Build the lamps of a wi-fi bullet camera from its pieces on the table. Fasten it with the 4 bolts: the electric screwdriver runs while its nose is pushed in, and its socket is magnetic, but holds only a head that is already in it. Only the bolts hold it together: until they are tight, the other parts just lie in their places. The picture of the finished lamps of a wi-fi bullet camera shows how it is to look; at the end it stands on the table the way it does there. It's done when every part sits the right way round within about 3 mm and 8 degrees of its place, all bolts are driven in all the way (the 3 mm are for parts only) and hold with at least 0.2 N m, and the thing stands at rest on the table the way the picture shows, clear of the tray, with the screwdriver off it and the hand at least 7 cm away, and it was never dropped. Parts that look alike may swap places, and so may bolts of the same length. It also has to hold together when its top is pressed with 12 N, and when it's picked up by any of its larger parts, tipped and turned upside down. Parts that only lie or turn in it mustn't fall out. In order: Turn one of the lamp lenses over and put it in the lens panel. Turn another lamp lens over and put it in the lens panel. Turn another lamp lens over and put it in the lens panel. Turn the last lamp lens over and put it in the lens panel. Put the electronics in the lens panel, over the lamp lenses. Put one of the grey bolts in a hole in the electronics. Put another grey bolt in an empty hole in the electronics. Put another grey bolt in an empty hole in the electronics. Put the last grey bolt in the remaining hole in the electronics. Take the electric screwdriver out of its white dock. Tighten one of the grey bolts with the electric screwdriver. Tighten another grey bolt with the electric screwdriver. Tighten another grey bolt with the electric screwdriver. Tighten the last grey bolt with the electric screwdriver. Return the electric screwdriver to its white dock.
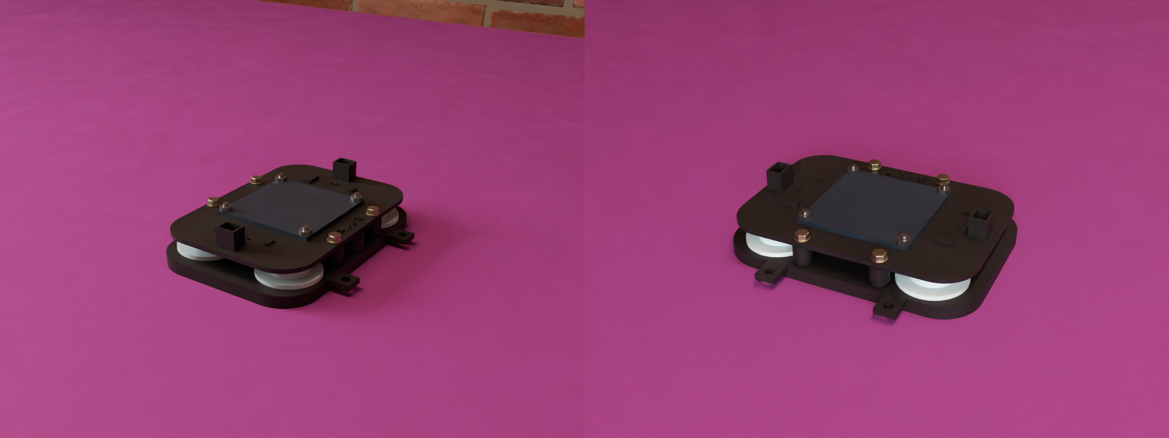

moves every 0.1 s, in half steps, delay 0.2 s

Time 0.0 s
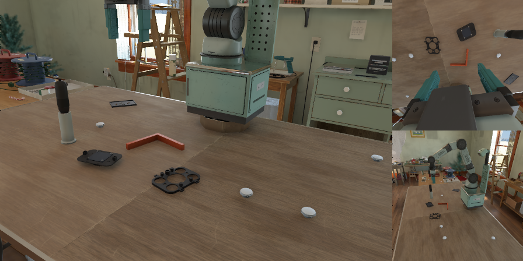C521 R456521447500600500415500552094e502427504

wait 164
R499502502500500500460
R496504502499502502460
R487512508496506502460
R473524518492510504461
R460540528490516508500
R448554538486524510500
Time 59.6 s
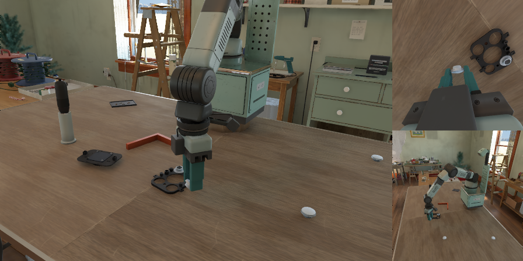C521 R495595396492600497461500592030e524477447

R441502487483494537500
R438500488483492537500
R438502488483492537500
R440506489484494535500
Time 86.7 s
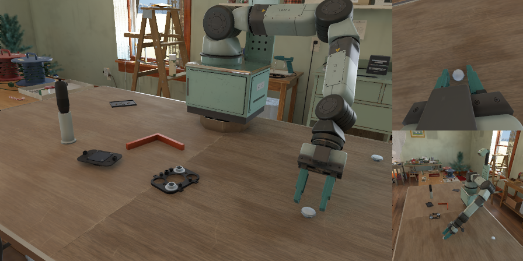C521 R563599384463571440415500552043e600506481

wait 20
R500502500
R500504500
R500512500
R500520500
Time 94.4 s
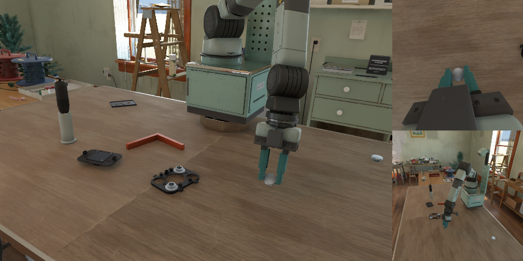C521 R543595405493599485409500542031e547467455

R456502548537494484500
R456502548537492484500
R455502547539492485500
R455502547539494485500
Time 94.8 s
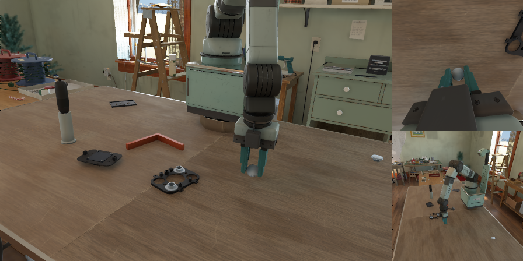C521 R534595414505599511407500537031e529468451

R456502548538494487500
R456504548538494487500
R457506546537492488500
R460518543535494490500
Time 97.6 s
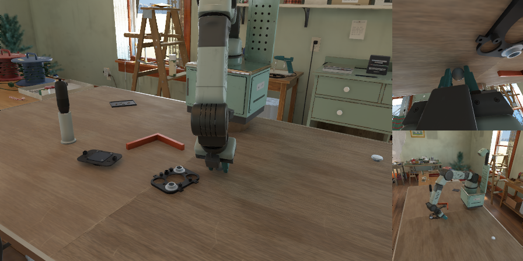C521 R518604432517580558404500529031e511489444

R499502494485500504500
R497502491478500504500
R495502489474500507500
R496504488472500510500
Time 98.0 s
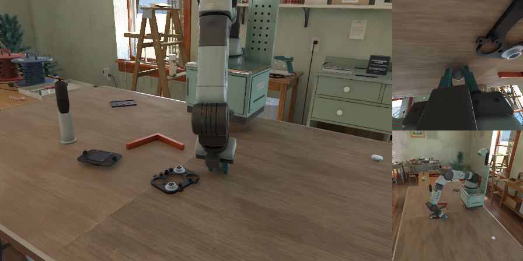C521 R517604431515585551404500528031e511485445

R496504488470500509500
R497504491470500509500
R497504491471500507500
R498506492470500509500
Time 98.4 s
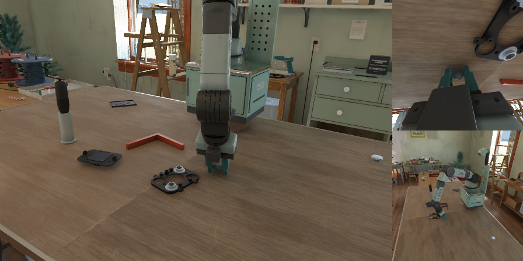C521 R517604429511593535404501529031e513477448

R497506493470500509500
R497506493472500510500
R498506496473500508500
R498504496478500507500
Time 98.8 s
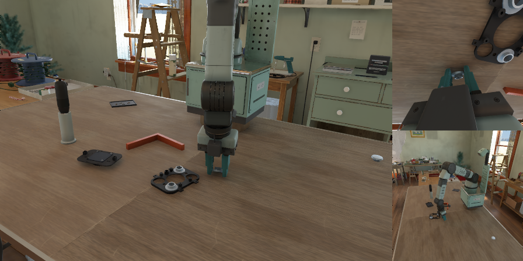C521 R516605427505599514404500529031e516471450

R499502497485500504514
R500502500493500503504
R500500500
hold
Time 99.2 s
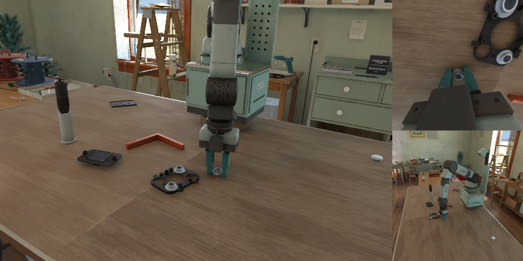C521 R516606427500600500404500529033e518469451

hold
hold
R500498500
R500492500
R499488497
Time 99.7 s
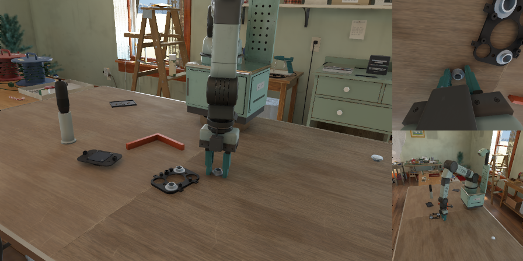C521 R516606427500600500404500529035e519469451

R499490497
hold
hold
hold
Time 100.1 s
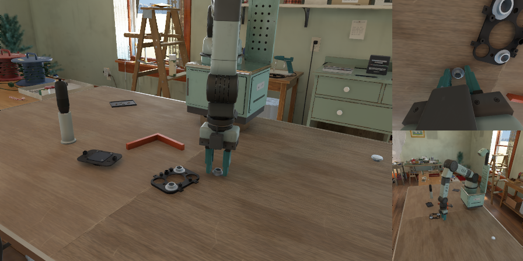C521 R516604426500600500404500529035e519468452

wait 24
R500500500500500500480
hold
hold
hold
hold
hold
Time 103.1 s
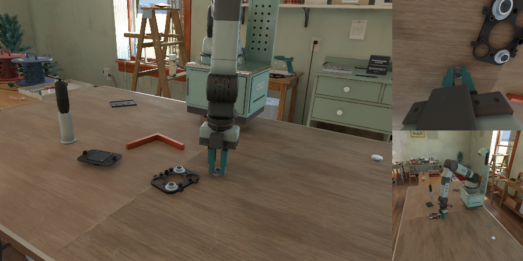C521 R516604426500600500404500529019e519468452

R500498500
R500492500
R494486498498498499500
R482482495497496501500
R466482489494492501500
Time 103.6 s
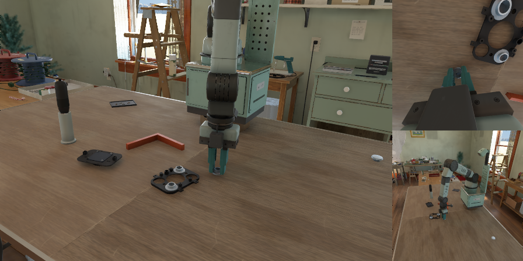C521 R515602426500600500404500528019e518466452

R448486480491488503500
R436490474488486504500
R436494474489488502500
R450498481492490502500
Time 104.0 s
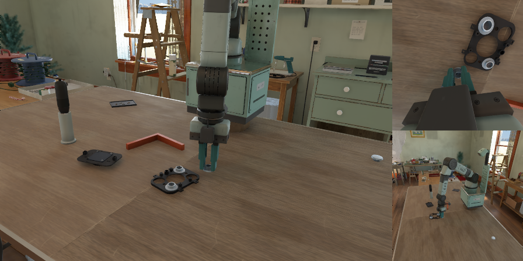C521 R504599422498600493402500520019e511464454

R472502488494494501500
R487506494
R497508498
R500508500
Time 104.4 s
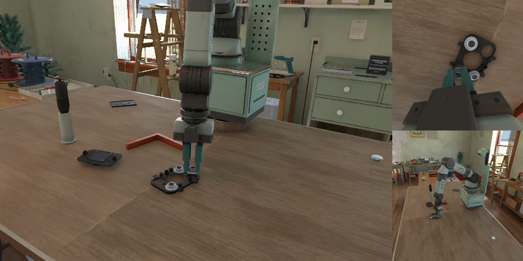C521 R498600420498599490401500516019e505465455

R500504500
hold
hold
hold
hold
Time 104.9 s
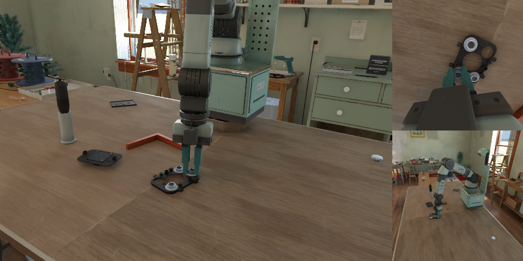C521 R498600420498599490401500516019e505466455

hold
hold
R500500500500498500500
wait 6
R500502500
R500504500
R500504500
R500506500
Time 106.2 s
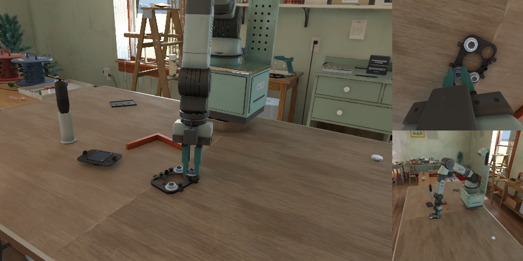C521 R498601420498599490401500515019e505466455

R500506500
R500506500
R500506500
R501504503501500498500
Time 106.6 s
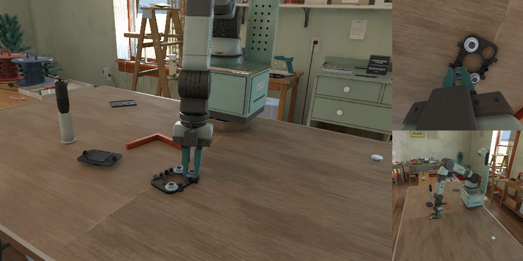C521 R498602420498599490401500515019e505467454

R501502503
R501502503503500499500
R499504502508500498500
R500504500516500498500
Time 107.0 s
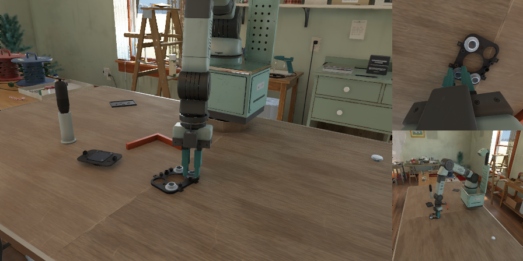C521 R498603420499600491401501515019e504468454

R498504499518500498500
R500504500519500496500
R500504500514500497500
hold
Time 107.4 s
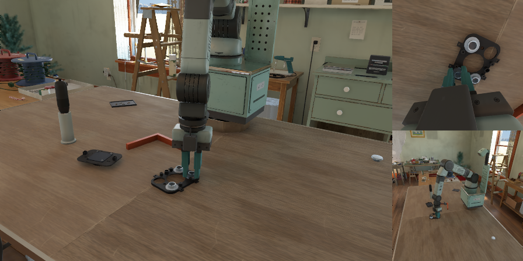C521 R498604420501600502401501515019e504471452

hold
hold
hold
hold
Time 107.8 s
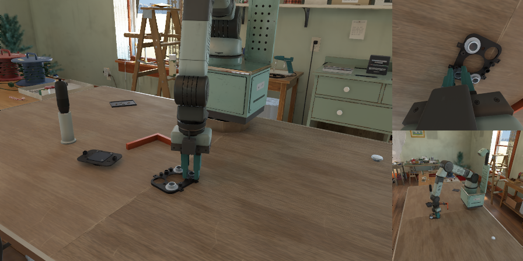C521 R498604420501600505401501515019e504472452

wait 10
R500502500500500500515
R500502500500500500505
hold
hold
hold
hold
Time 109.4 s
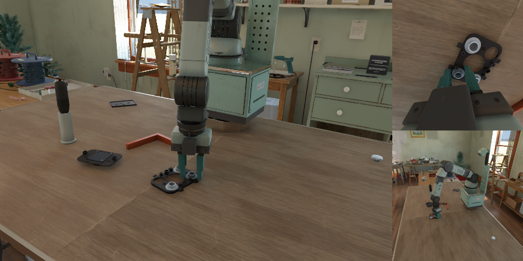C521 R498604420501600505401501515034e504472452

hold
hold
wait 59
R500494500
R500488500
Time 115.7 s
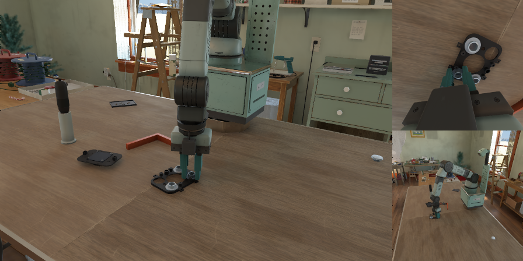C521 R498604420501600505401501515024e504472452

R506474502498498499500
R518456505497496501500
R541450510493488500500
R571460516489480502519
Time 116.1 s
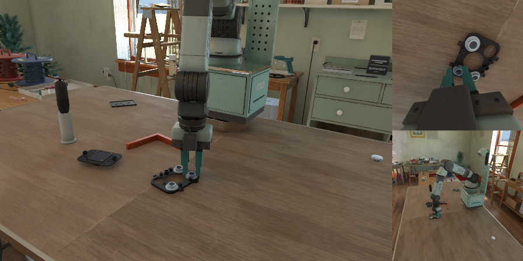C521 R501597421501600503401501513024e505467454

R591476522487476501500
R602490524484472499500
R605498527482470498500
R607502528482468498500
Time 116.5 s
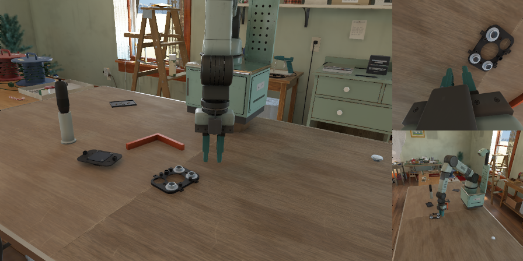C521 R517593424501600494400501497038e516458458

R607500528482468498500
R607500528483470496500
R608498526482470495500
R609496527483468493500
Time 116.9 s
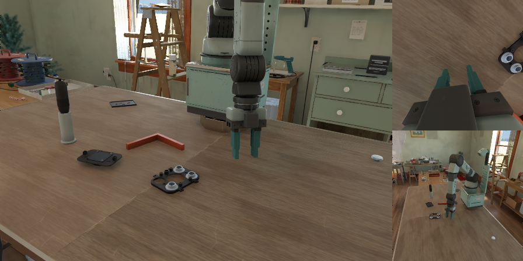C521 R539593430505598482403500475043e533456459

R611498528483468493500
R612500526484470492500
R608502526485470490500
R608500526485468490500
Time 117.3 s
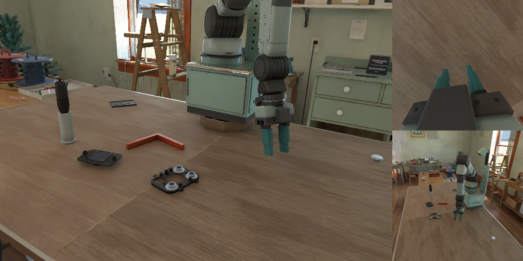C521 R563592435515595472411500454043e549456463

R607500528485468490500
R605500527486470488500
R608500526486468486500
R608500526487468487500
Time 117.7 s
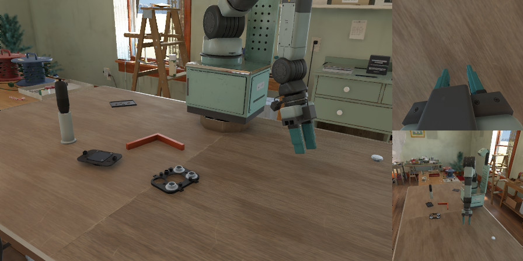C521 R588593441530589467426500433043e561459467

R608500529487470487500
R612498531488468485500
R608498529489468483500
R608498526489468483500
